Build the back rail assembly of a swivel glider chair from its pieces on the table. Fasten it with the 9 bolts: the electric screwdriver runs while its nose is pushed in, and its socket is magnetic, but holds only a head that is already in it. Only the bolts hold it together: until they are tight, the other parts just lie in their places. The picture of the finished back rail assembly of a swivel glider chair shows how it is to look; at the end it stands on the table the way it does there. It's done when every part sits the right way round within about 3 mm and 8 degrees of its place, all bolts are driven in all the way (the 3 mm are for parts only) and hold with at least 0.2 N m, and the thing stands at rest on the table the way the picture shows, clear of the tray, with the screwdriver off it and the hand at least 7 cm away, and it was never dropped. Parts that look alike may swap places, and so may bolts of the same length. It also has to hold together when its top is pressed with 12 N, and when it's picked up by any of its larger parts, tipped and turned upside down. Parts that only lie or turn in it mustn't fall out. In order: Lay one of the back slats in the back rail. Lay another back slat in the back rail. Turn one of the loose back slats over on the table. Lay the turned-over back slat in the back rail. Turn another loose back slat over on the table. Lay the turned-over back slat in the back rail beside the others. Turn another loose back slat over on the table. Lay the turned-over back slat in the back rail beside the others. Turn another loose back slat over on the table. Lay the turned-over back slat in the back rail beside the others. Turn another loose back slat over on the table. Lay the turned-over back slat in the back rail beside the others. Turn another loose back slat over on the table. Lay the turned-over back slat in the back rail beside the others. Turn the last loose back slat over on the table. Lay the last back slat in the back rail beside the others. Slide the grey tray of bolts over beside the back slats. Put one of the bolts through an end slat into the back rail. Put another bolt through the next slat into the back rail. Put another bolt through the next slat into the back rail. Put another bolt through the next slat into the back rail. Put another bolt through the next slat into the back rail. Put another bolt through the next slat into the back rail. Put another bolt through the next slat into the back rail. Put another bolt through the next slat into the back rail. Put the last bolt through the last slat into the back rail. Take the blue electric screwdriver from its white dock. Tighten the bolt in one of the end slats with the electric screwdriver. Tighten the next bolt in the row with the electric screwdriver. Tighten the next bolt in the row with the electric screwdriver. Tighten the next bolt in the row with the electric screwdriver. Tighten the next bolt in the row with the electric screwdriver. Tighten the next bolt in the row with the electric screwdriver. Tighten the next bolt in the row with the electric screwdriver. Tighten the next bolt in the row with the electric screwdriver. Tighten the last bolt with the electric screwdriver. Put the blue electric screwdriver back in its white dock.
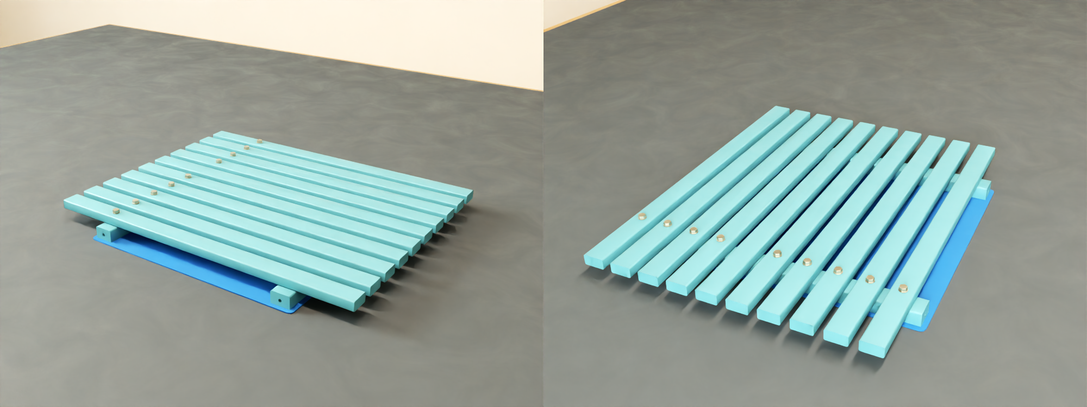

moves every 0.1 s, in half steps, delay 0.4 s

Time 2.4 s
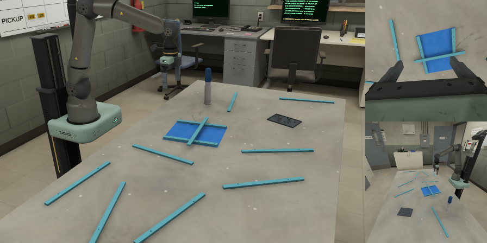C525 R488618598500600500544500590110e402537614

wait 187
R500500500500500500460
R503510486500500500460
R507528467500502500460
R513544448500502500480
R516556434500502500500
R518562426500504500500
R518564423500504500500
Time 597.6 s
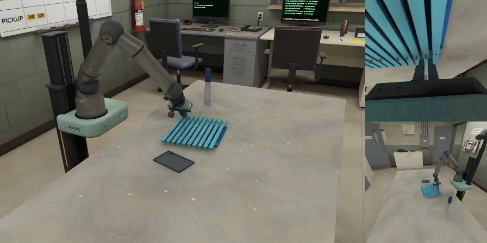C525 R502671632522580555407501536008e429559589

R496500476490534507500
R496498476491534508500
R497500473490534509500
R495500475490534509500
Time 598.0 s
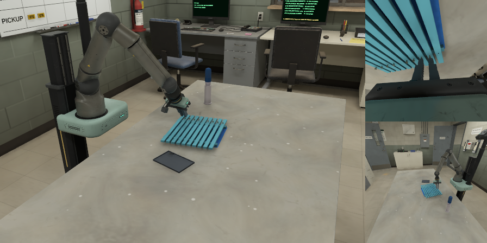C525 R502670627530585543418500557011e425552595

R496500476492534510500
R495500475493534512500
R493500476493534512500
R492498477493534512500
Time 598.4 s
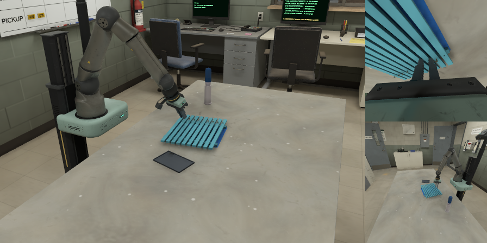C525 R501670621534590528436501577011e424547604

R492500477495534511500
R493500476496534512500
R492500477496534512500
R493500478496534512500
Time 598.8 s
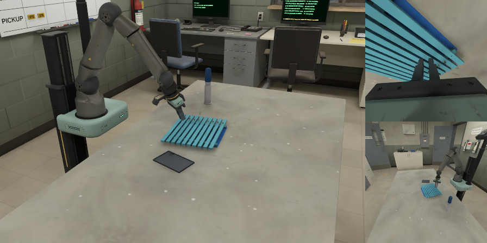C525 R499669616532594515459500591011e424544615

R493500478497536514500
R493502478499534513500
R491502480501534512500
R490500478502534513500
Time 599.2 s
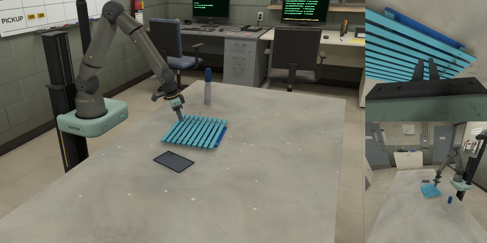C525 R498669610526596504484500599011e426543624

R491500480502534513500
R491500480502534513500
R489500481503534512500
R491502480503534512500e518512512
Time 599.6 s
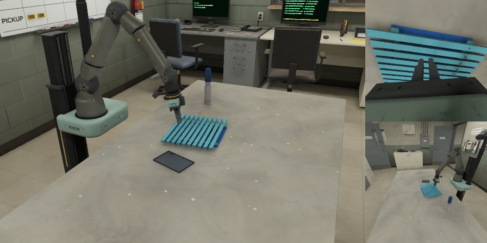C525 R496669606517599499511500599011e429544630

R492502481505534511500
R493500483507534510500
R489500481507534510500
R493500483507534510500
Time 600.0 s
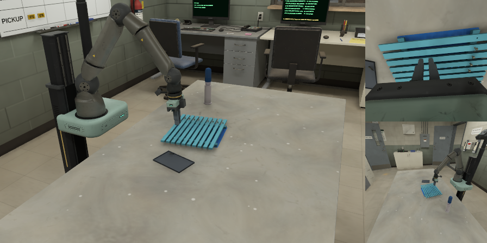C525 R493669601506600498537500593011e433546632

R493500483507534510500
R492500481508534509500
R493500483510534508500
R493500483510534508500
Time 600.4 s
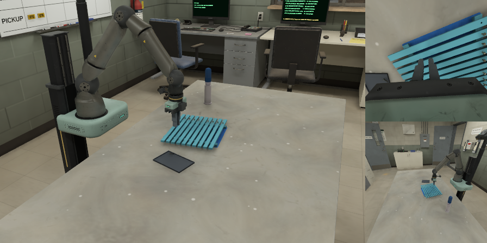C525 R492670597498600502560499580011e436549632

R493500483510534508500
R494500485512534507500
R494500485512534507500
R496500483511534505500
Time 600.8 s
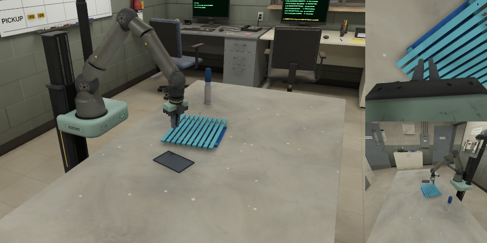C525 R490670593493599510579499561011e440552630

R496500483511534505500
R494500485512534504500
R496498483513534501500
R496498483513534501500
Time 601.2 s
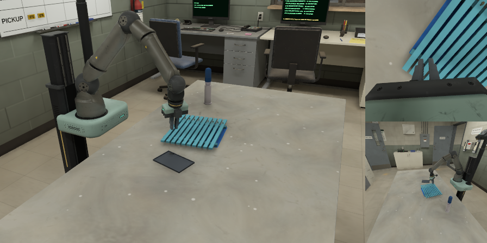C525 R489669590492597521593500538011e442554626

R498498482513532501500e505508482
R498500482512534499500
R498500482512534499500
R497500481513534498500
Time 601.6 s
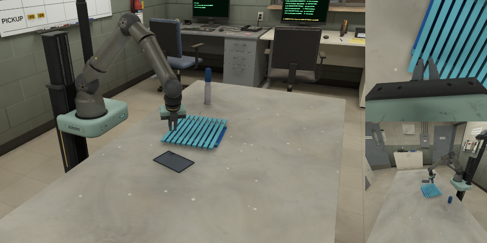C525 R488669586497595532599500512011e444556621

R499500481512534497500
R499498484512534497500
R499498481512534497500
R501500480511534495500
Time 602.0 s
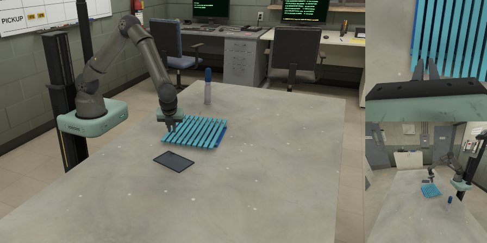C525 R488669582506591540599500485011e444557616

R499500481510534493500
R499500481510534493500
R501502480510534493500
R501502480510534493500
